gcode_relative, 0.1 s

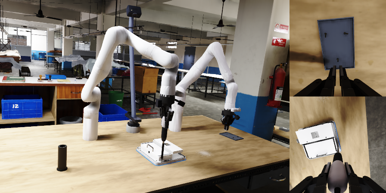R 513 -79 224, -1 1 -100, 98 -17 -1, 34. L 249 672 58, 0 0 -100, 1 -100 0, 8. Camera 1456 -725 551, -86 47 -18, 47 88 8

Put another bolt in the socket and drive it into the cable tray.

T1 G91 G1 X0.0 Y0.0 Z0.0 A0.0 B0.0 C0.0 S0.0
T2 G91 G1 X0.0 Y-1.0 Z-5.0 A0.0 B0.0 C1.5 S9.0
